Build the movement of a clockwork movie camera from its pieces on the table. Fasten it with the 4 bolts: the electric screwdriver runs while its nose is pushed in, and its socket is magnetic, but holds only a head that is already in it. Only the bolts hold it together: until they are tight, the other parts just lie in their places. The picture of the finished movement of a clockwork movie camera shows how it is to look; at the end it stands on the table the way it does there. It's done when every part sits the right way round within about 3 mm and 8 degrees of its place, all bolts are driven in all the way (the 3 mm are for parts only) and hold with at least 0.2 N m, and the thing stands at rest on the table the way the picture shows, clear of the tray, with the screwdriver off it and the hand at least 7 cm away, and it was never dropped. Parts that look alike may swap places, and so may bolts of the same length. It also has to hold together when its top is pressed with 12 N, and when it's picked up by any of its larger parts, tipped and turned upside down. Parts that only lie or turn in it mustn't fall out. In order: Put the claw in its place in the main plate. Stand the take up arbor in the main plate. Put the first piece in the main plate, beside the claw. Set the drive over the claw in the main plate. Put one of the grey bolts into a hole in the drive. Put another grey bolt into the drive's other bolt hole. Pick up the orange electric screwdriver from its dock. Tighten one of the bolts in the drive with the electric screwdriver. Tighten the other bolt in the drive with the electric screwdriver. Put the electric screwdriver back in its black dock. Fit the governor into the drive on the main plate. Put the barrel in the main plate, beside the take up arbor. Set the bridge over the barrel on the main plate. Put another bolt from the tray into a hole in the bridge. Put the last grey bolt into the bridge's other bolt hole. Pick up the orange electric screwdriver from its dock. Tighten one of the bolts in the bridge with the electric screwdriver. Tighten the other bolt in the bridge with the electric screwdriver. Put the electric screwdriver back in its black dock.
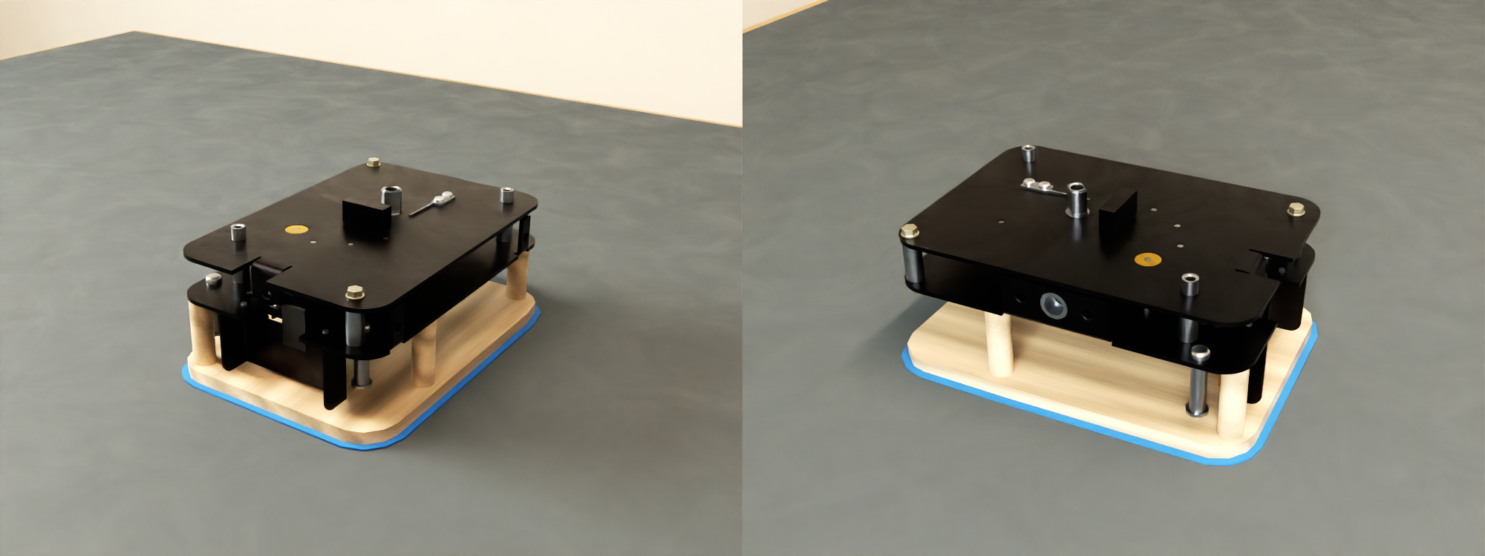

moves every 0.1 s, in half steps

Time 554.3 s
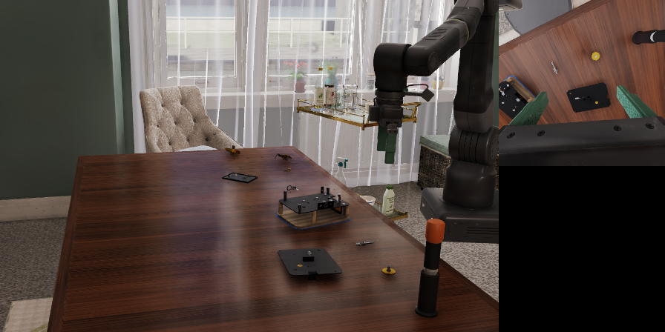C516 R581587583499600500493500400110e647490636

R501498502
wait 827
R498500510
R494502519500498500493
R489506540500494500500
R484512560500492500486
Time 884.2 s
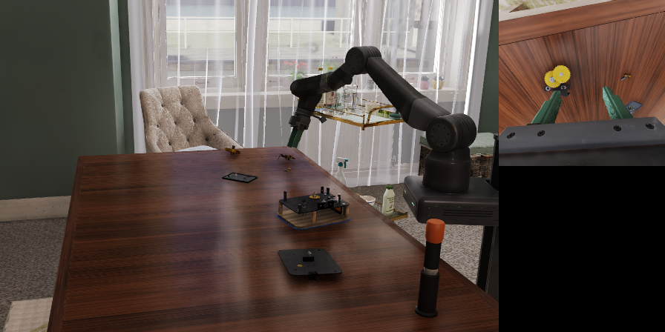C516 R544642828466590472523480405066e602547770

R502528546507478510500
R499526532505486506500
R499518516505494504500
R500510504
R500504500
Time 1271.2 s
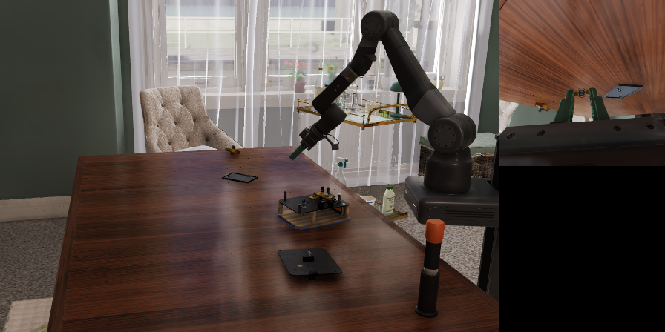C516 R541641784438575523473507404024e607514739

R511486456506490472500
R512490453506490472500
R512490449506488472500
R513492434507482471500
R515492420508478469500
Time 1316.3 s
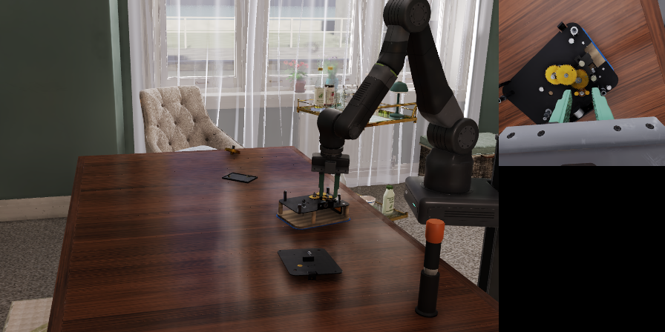C516 R560640664500600507599501485032e609503666

R501508502
R501504502
hold
hold
R502500499500500500496
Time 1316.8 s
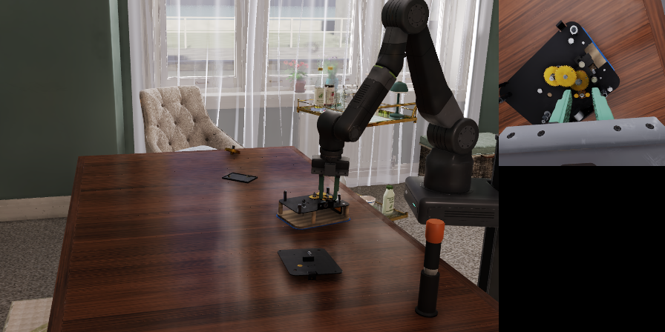C516 R560641664500600507599501485032e608504665

hold
R501498502
hold
R501498502500500500496
hold
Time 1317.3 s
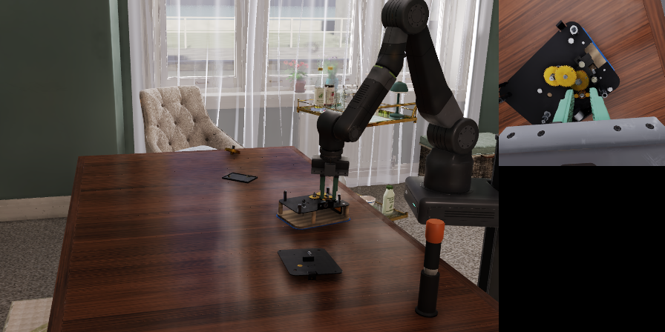C516 R560641664500600507599501485025e608504665

R503498501500500500496
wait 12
R500500500500500500490
R503498501
R503494501
R503490501499510503500
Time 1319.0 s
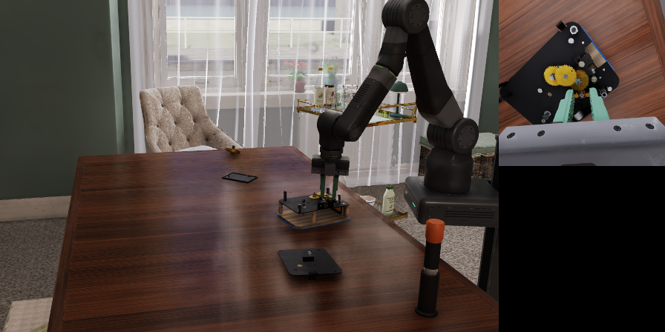C516 R560641664500600507599501484024e608504665

R502486499499524503500
R502486499499542503500
R500488500500562504500
R501494502500576504500
R503498501498584505500
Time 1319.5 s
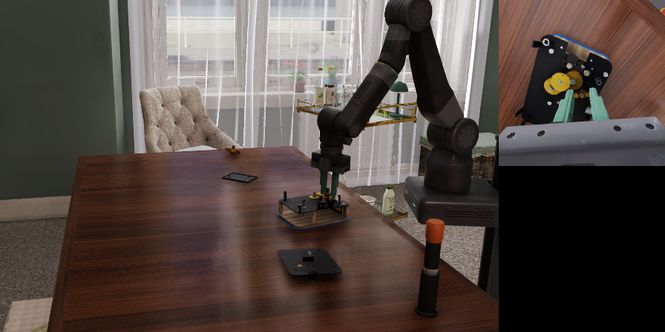C516 R560638663500600507576505435024e610502666

R503500501499586507500
R503498501501588506500
R502498499501588506500
R500500500499588507500
R501500502499588507500
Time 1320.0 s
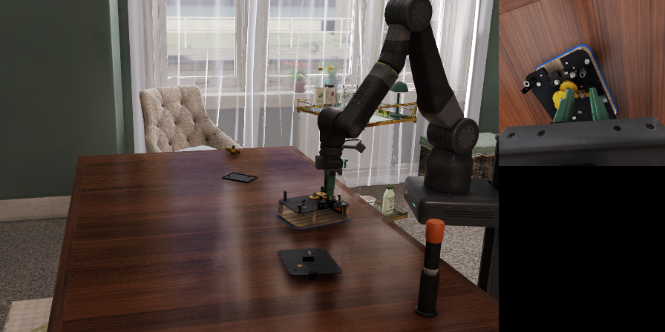C516 R560638663499600507501507400024e610503666

R501498502499588507500
R500498500499588507500
R501498502499588507500
R503500501499588507500
R503500501499588507500
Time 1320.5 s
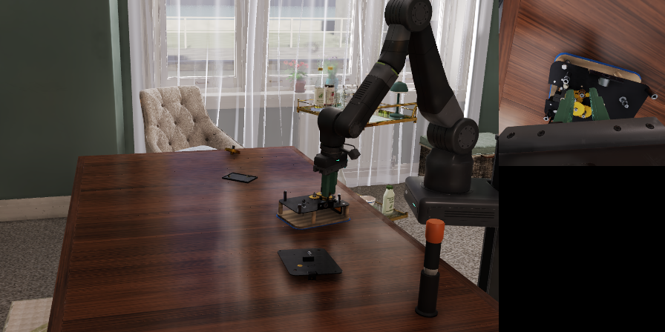C516 R560638663499600508425504434024e610503666

R501500502499588507500
R501498502499588507500
R503498501498580505500
R503498501498572505500
R500498500500554504500
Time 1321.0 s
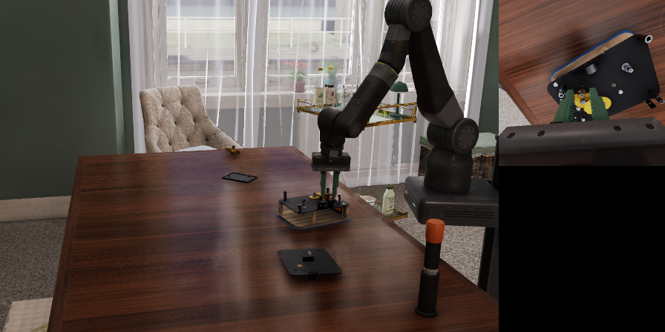C516 R560638663499600507400499504024e610502666

R502498499501534502500
R503500501501518502500
hold
R501498502
hold
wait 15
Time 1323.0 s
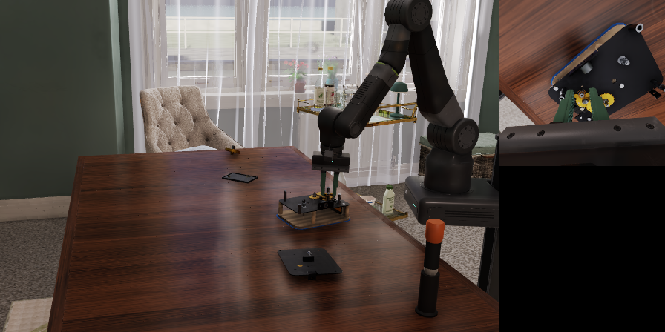C516 R560638663499600508401498515024e610503666

hold
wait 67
R502502499503502501500
R501504497507502501500
R502506499506502499500
R501508502504502500500
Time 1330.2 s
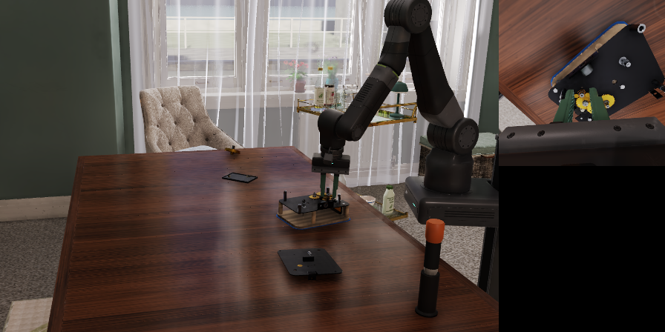C516 R559640663500599512401498516024e609503664

hold
hold
hold
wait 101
R502500504
R502504504
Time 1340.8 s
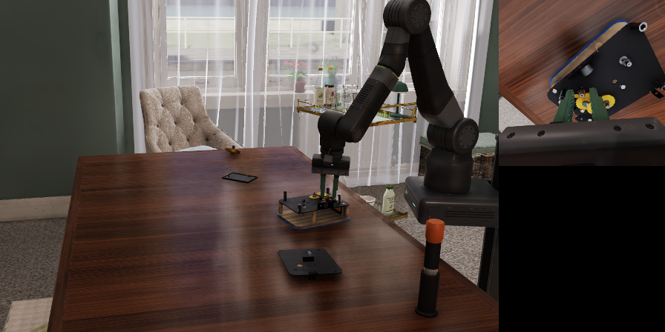C516 R560640663499599513401497517024e609504664

hold
R501502502
R501502502
R501502502
R502502499
